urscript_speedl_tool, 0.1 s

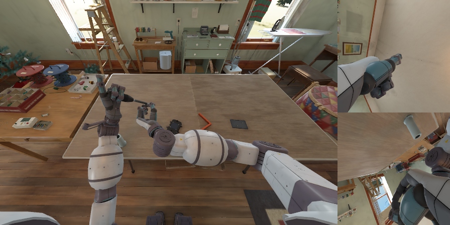R -114 427 425, -2 -30 95, -86 49 14, 0, tips 25 51 132, 28 66 135, 9 55 82. L -181 272 334, 65 -70 -29, 4 42 -91, 0, tips 87 -116 98, 31 -47 93, 7 -44 85. Base. Head 0 50. Camera 1492, 0 77 64, 100 0 0

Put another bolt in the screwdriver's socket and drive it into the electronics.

speedl(in_tool([0.000, 0.006, 0.001, -0.01, 0.00, -0.03]), a=5) # right
rq_move(254) # right
set_thumb([0.000, 0.000, 0.000]) # right
set_index([0.000, 0.000, 0.000]) # right
set_middle([0.000, 0.000, 0.000]) # right
speedl(in_tool([0.000, 0.000, 0.000, 0.00, 0.00, 0.00]), a=5) # left
rq_move(255) # left
set_thumb([0.000, 0.000, 0.000]) # left
set_index([0.000, 0.000, 0.000]) # left
set_middle([0.000, 0.000, 0.000]) # left
set_base([0.000, 0.000, 0.00])
set_head([0.00, 0.00])
